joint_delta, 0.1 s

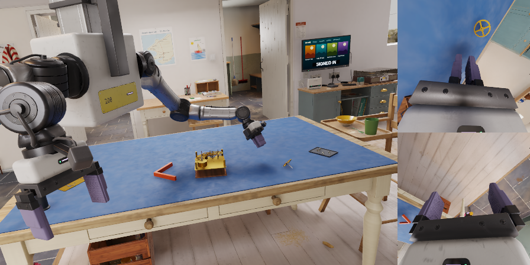R joints 78 102 -83 128 83 -77 37, 330 -499 342, 17 -3 -98, -17 -99 0, 94. L joints 0 46 2 82 77 -58 35, 482 502 94, 53 -37 -76, 59 -48 64, 12. Torso joints 591. Base. Camera 672 -783 570, -35 89 -29, 94 34 -10

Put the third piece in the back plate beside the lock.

R500500500500501500500500 L556440498427515548460500 B500500500
